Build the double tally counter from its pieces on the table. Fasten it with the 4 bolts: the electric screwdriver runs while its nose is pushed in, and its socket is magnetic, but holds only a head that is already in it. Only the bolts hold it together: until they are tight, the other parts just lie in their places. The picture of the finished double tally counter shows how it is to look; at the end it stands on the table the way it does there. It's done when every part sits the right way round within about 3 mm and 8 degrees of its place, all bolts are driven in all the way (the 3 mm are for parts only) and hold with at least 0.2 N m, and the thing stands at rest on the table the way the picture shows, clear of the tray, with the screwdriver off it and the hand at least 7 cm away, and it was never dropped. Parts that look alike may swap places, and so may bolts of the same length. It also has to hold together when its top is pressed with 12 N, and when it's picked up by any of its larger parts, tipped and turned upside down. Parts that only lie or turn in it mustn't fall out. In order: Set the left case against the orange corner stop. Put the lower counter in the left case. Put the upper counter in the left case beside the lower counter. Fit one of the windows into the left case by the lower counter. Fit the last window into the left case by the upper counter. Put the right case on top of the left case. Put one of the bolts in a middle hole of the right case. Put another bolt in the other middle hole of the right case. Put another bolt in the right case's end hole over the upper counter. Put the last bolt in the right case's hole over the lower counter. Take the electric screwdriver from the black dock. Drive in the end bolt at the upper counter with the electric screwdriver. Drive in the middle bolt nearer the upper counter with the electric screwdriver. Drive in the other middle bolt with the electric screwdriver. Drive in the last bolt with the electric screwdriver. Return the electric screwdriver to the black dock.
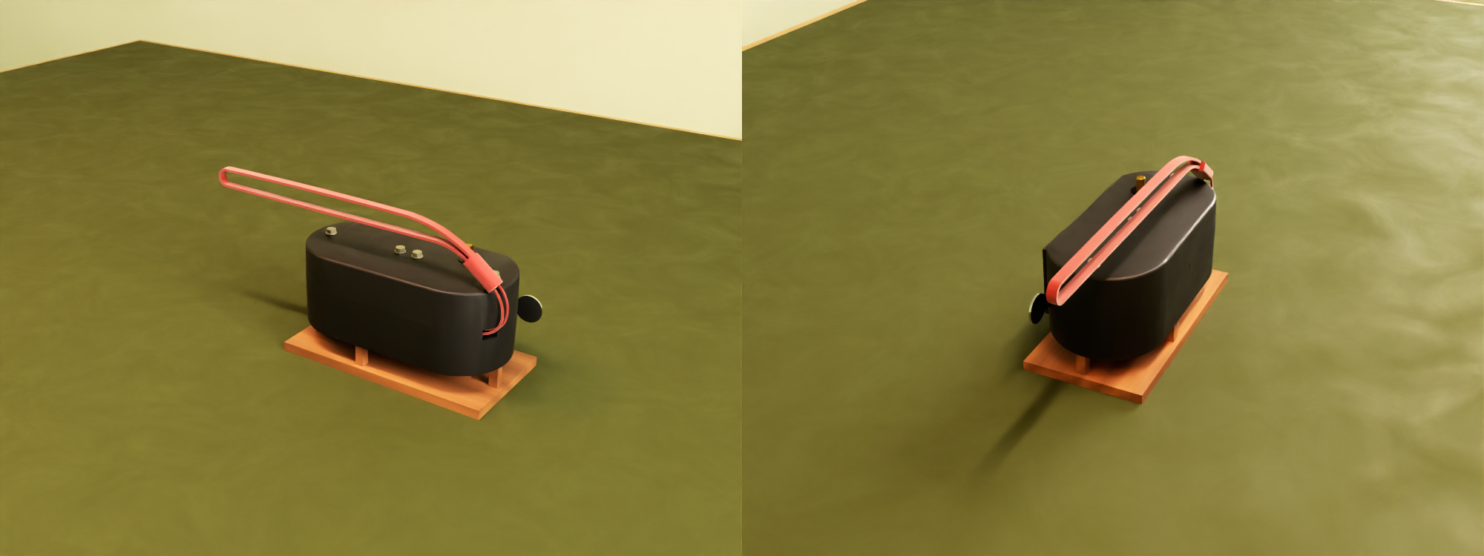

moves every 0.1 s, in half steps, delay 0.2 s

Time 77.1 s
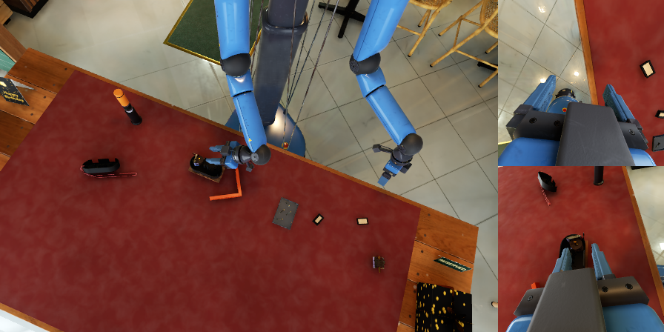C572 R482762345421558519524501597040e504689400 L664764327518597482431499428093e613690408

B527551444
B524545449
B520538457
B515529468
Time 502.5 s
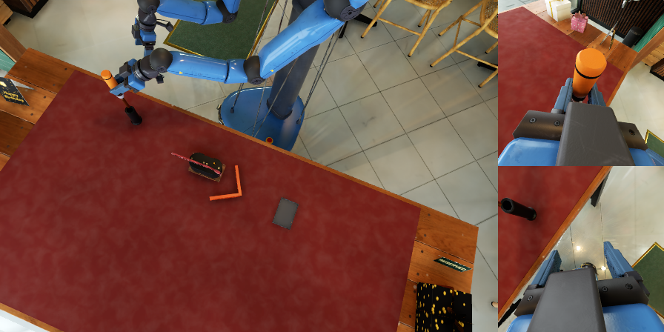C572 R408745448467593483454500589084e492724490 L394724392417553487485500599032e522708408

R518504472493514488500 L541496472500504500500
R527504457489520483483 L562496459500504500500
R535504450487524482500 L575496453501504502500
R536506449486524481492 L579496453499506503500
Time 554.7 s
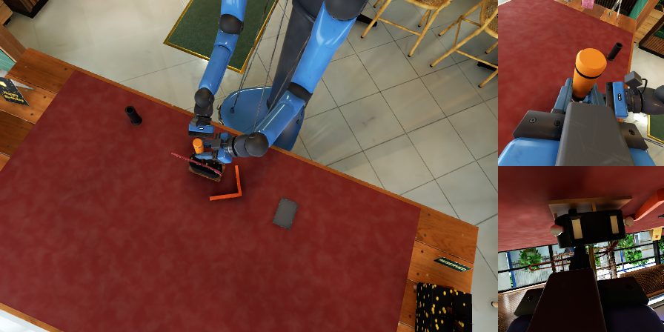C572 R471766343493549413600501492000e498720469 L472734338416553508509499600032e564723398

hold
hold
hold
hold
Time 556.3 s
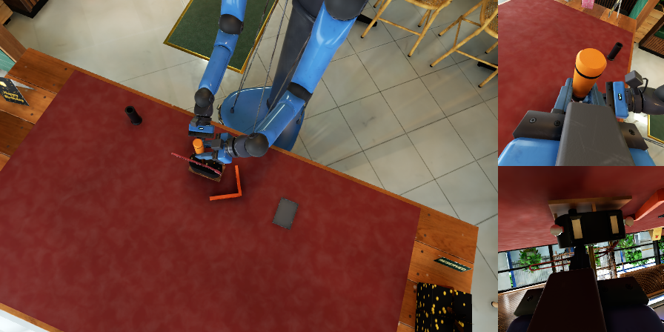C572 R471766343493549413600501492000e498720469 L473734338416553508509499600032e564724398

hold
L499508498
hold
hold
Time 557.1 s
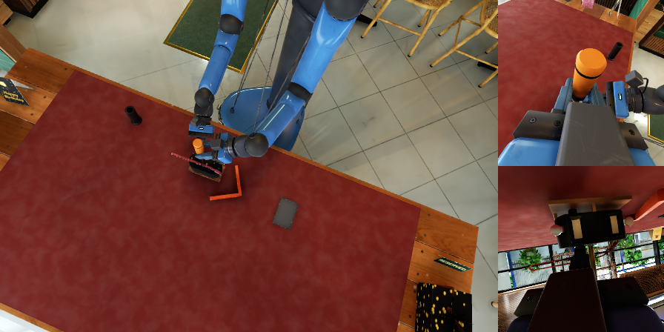C572 R471766343493549413600501492000e498720469 L472734338416553508509499600032e564724398

hold
hold
hold
hold
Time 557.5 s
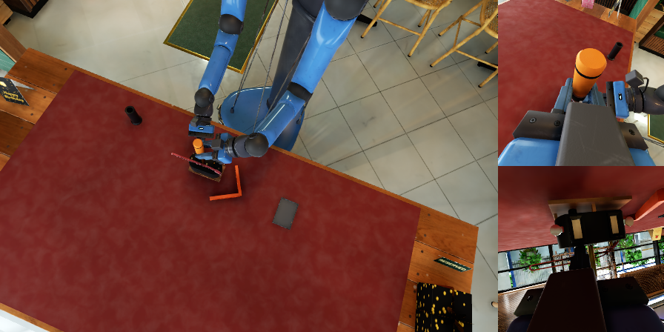C572 R471766343493549413600501492000e498720469 L473734338416553508509499600032e564724398

hold
hold
hold
hold
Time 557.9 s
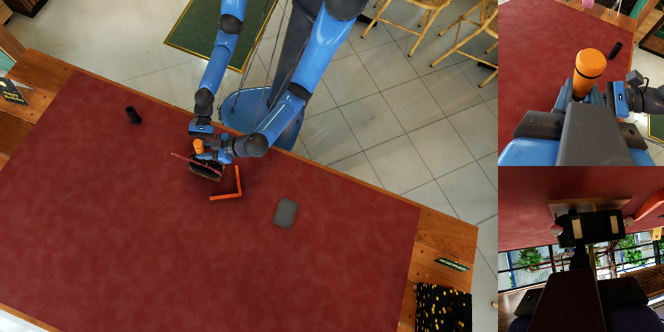C572 R471766343493549413600501492000e498720469 L473734338416553508509499600032e564724398

hold
hold
hold
L499510498
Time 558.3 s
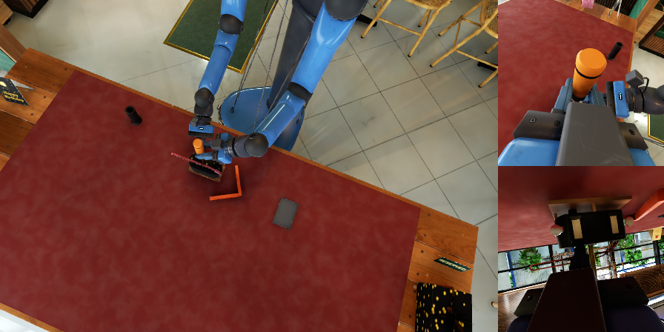C572 R471766343493549413600501492000e498720469 L473734338416553508509499600032e564724398

hold
hold
hold
hold
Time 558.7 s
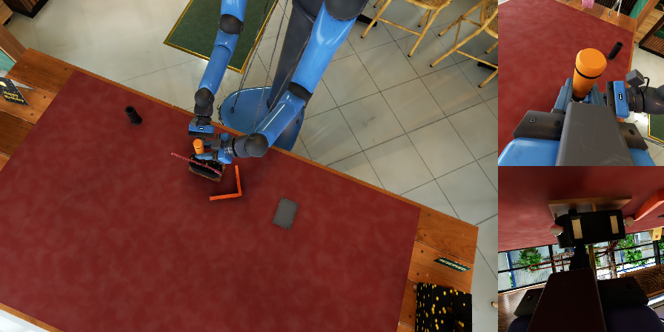C572 R471766343493549413600501492000e498720469 L473735338416553508509499600032e565724398

hold
hold
hold
hold
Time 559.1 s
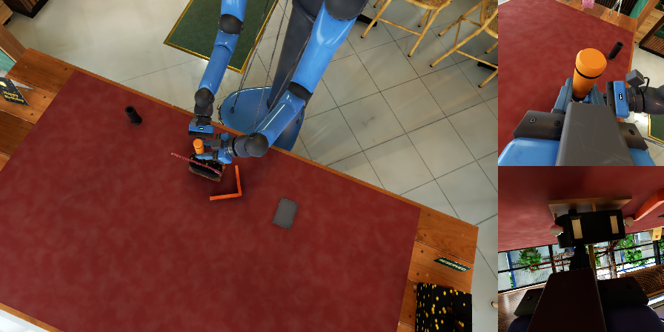C572 R471766343493549413600501492000e498720469 L473735338416553508509499600032e565724398

L497510499
hold
L499508498
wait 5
L497506499
L497504499
L499498498
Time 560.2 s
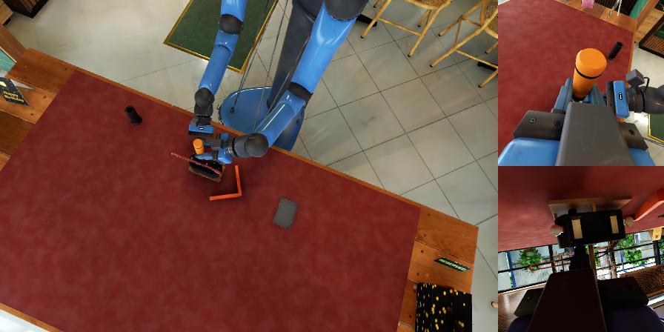C572 R471766343493549413600501492000e498720469 L473735338416553508509499600032e565724398

L498492497
L498484497499500498500
L497474499
L490476504
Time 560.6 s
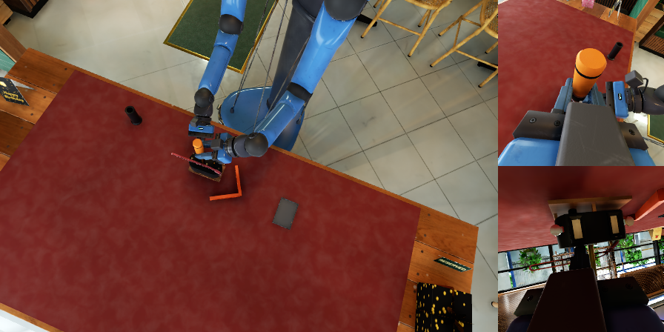C572 R471766343493549413600501492000e498720469 L472734338416554508509499600032e564724398

L479484508
L469490510
L460496511
L458500512
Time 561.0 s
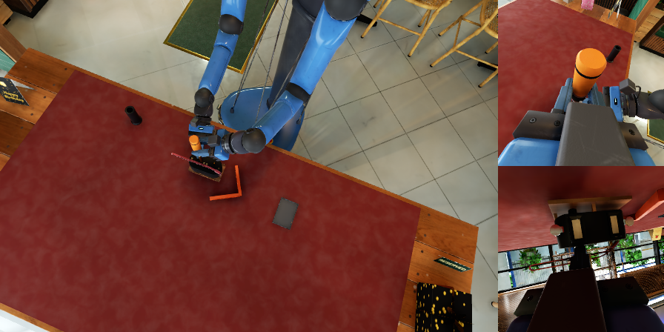C572 R471766343493549413600501492000e498720469 L469729340416554508509499600032e563723397

L464502511
L476502508
L488502503
hold
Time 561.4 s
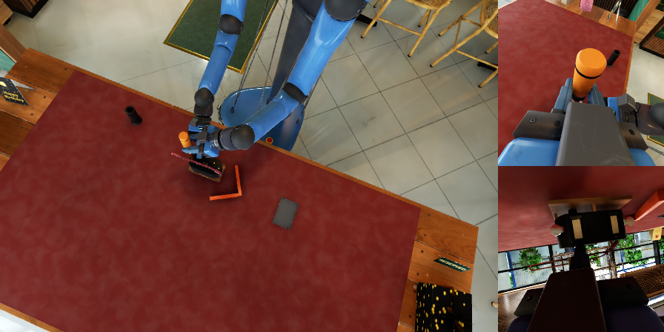C572 R471766343493549413600501492000e498720469 L461729342416554508509499600032e560722396

hold
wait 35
L500502500
L498506501
L498508501
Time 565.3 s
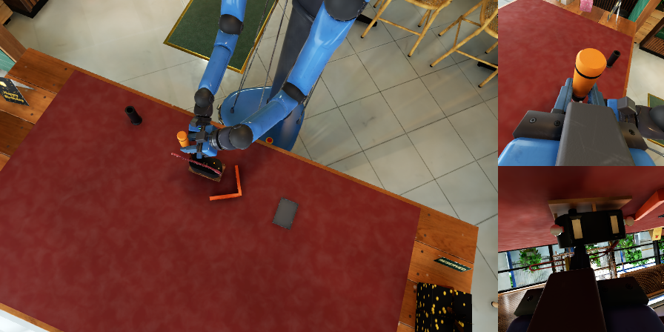C572 R471766343493549413600501492000e498720469 L460730342416554508509499600032e559722396

L500508500
L500508500
L500508500
L501506497
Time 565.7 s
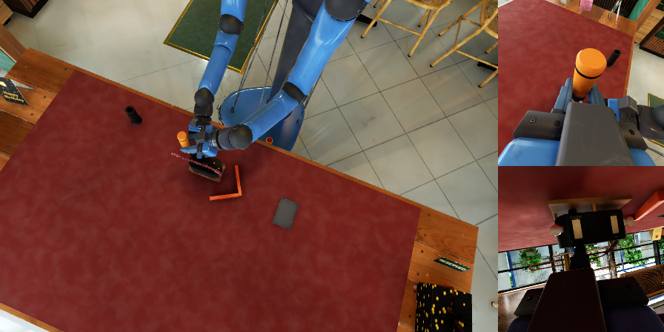C572 R471766343493549413600501492000e498720469 L460732343416554508509499600032e560723396

L501504497
hold
hold
hold
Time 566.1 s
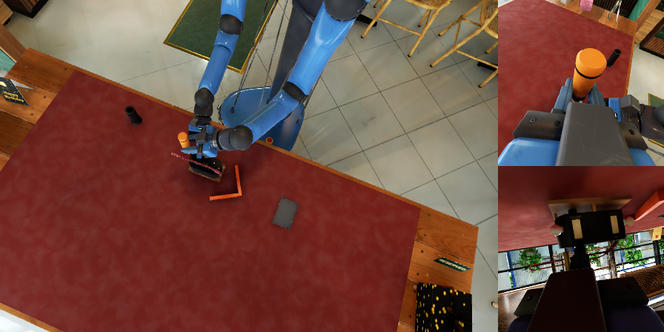C572 R471766343493549413600501492000e498720469 L460733343416554508509499600032e560723396

hold
hold
L499504498
L499506498
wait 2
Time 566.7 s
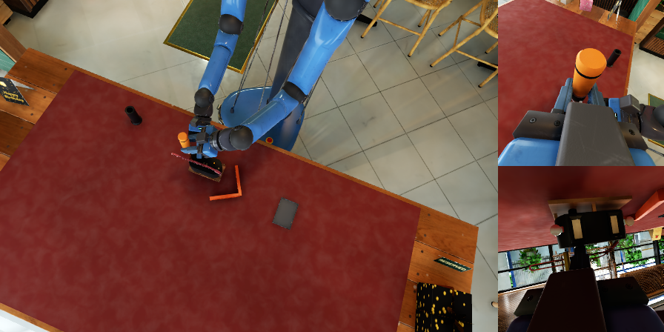C572 R471766343493549413600501492000e498720469 L460733343416553508509499600032e560723397

L499506498
L499508498
hold
L499508498
hold
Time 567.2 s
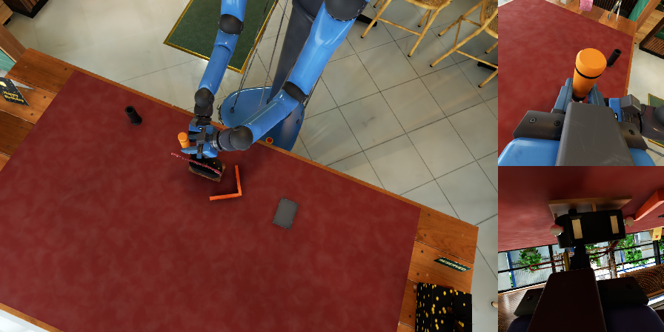C572 R471766343493549413600501492000e498720469 L460733343416553508509499600032e560723397

L499508498
hold
L499508498
hold
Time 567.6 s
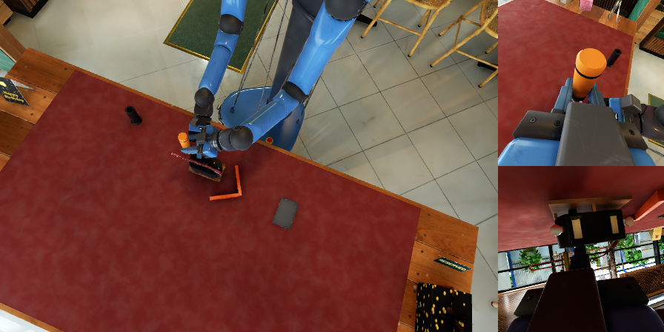C572 R471766343493549413600501492000e498720469 L460733343416553508509499600032e560723397

L499508498
hold
L499510498
hold
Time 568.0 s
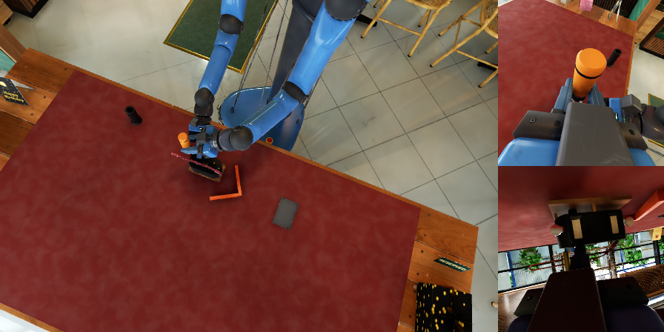C572 R471766343493549413600501492000e498720469 L460733343416553508509499600032e560723397

hold
hold
hold
L499510498
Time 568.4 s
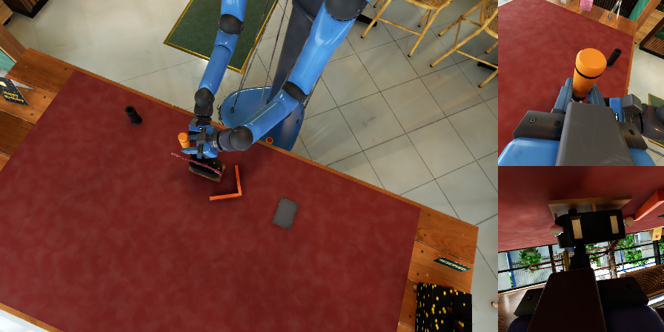C572 R471766343493549413600501492000e498720469 L460734343416553508509499600032e560723397

hold
L499508498
hold
hold
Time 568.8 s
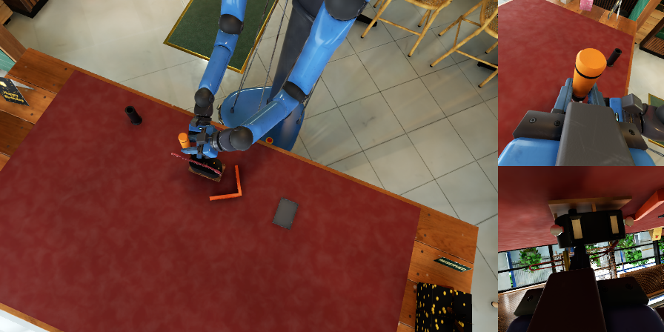C572 R471766343493549413600501492000e498720469 L460734343416553508509499600032e560723397

hold
L499510498
hold
L499508498
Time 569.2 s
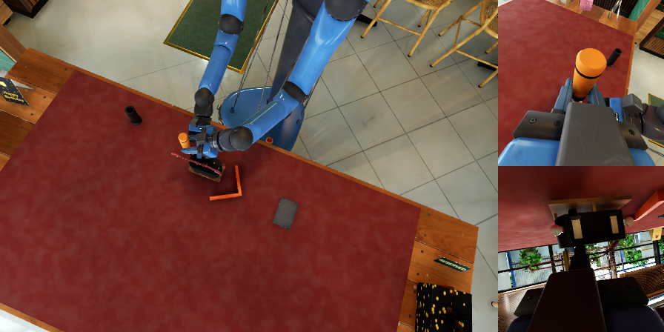C572 R471766343493549413600501492000e498720469 L460734343416553508509499600032e560723397

hold
hold
hold
hold
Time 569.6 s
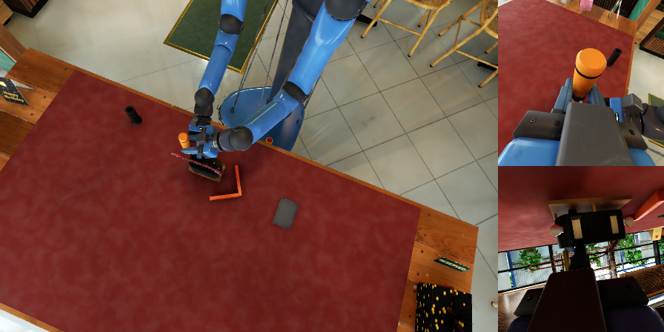C572 R471766343493549413600501492000e498720469 L460734343416553508509499600032e560723397

L499506498
hold
L499508498
hold
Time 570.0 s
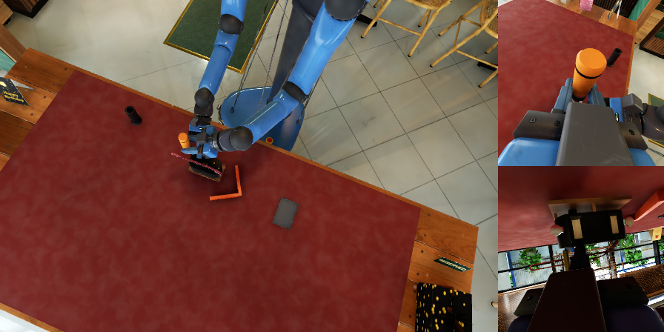C572 R471766343493549413600501492000e498720469 L460734343416553508509499600032e560723397

hold
hold
L499508498
hold
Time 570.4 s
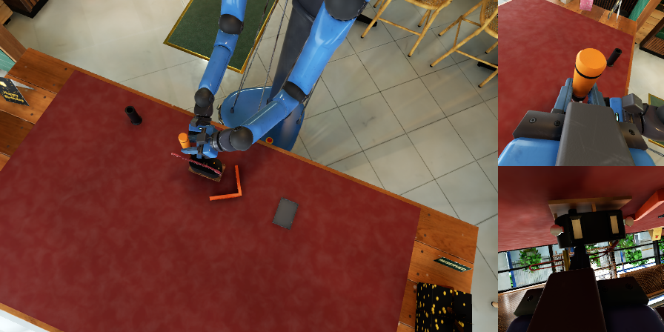C572 R471766343493549413600501492000e498720469 L460734343416553508509499600032e560723397

hold
hold
L499508498
hold
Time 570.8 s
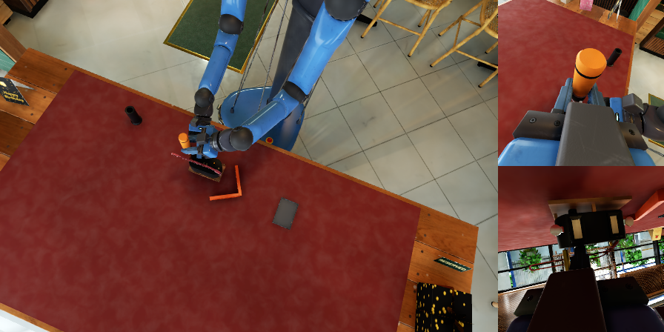C572 R471766343493549413600501492000e498720469 L460734343416553508509499600032e560723397

L499508498
hold
hold
hold
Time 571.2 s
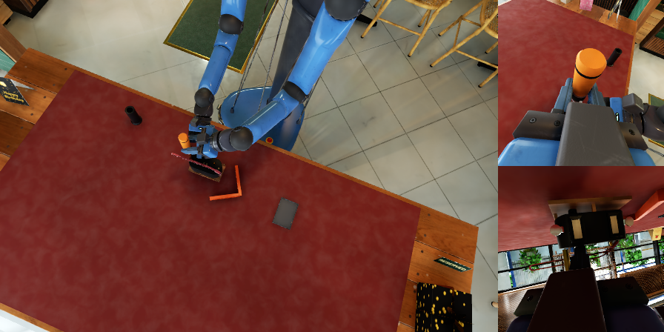C572 R471766343493549413600501492000e498720469 L460734343416553508509499600032e560723397

L499508498
hold
hold
hold
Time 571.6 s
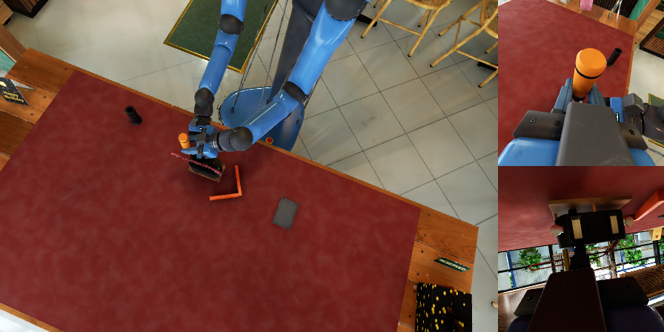C572 R471766343493549413600501492000e498720469 L460734343416553508509499600032e560723397

hold
hold
L499508498
hold
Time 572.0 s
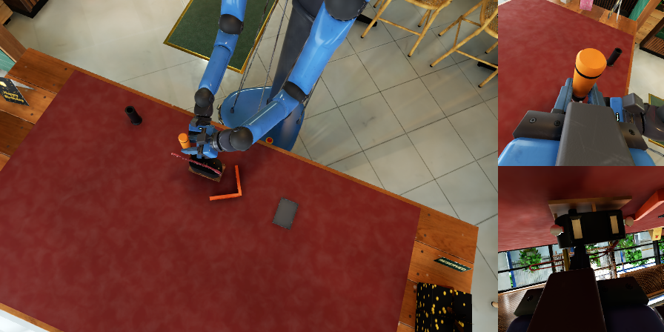C572 R471766343493549413600501492000e498720469 L460734343416553508509499600032e560723397

L499508498
hold
L499508498
hold
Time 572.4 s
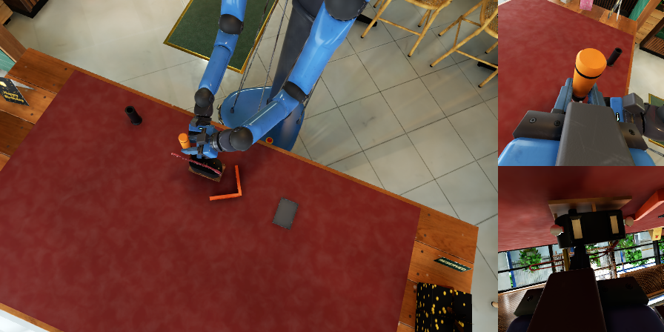C572 R471766343493549413600501492000e498720469 L460735343416553508509499600032e560723397

L499508498
hold
L499510498
hold
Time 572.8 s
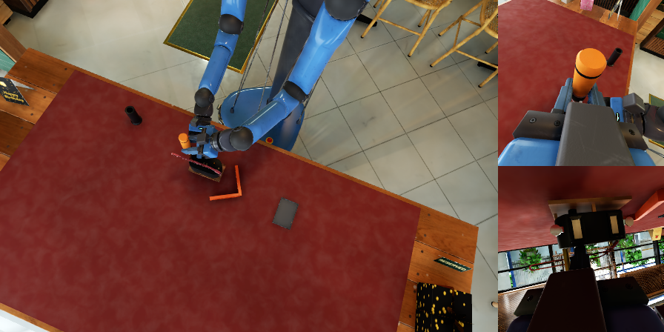C572 R471766343493549413600501492000e498720469 L460735343416553507509500600032e560723397

L499508498
hold
hold
hold
hold
hold
hold
L499510498
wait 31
L499506498
L499504498
L499498498
L499492498
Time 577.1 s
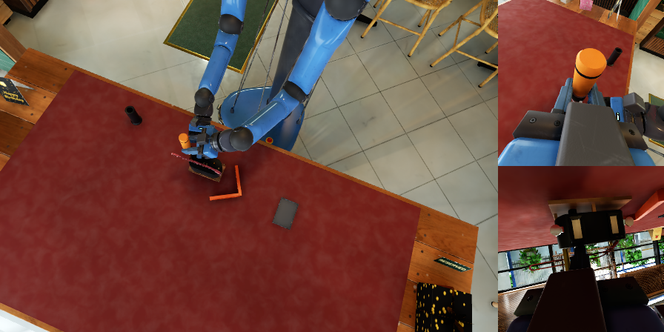C572 R471766343493549413600501492000e498720469 L460735343416553508509500600032e560723397

L498484501
L500470500
L500458500
R500512504 L500454500
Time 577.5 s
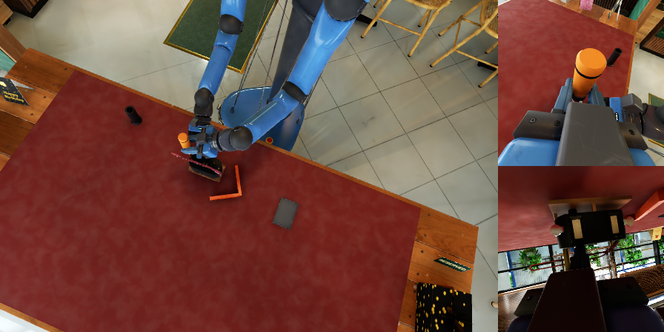C572 R470766343493549413600501492000e498720469 L460733343416554508509500600032e560723397

R500506504 L499452498
R502500503502500499514 L499454498
R501488506500500500507 L499462498
R503476512498500501520 L500472500
